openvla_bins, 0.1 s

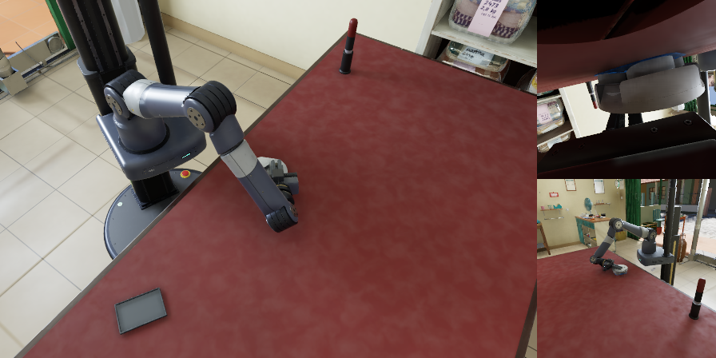R 24 -44 1201, -5 -64 77, -100 9 1, 8. Base. Camera 966, 0 -62 -78

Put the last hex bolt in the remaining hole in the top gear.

128 127 128 128 128 128 1 128 128 128
